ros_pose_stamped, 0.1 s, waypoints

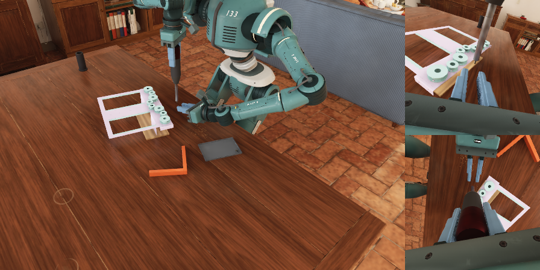R 417 76 1064, -1 0 -100, 87 49 0, 38. L 411 106 873, 17 -95 -27, -98 -18 0, 18. Base. Camera 1015 897 1554, -52 -57 -64, -75 66 2
right_pose: {position: {x: 0.4175, y: 0.0764, z: 1.0641}, orientation: {x: -0.506, y: -0.863, z: 0.001, w: 0.003}}
right_gripper: {position: 0.0377}
left_pose: {position: {x: 0.4114, y: 0.1056, z: 0.8729}, orientation: {x: 0.612, y: -0.509, z: 0.464, w: 0.390}}
left_gripper: {position: 0.0175}
base: {forward: 0.0000, left: 0.0000, turn_left: 0.000}

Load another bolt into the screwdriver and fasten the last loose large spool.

right_pose: {position: {x: 0.4336, y: 0.0767, z: 1.0601}, orientation: {x: -0.674, y: -0.739, z: 0.001, w: 0.003}}
right_gripper: {position: 0.0278}
left_pose: {position: {x: 0.4458, y: 0.1216, z: 0.8764}, orientation: {x: 0.641, y: -0.535, z: 0.422, w: 0.353}}
base: {forward: 0.0000, left: 0.0001, turn_left: 0.000}
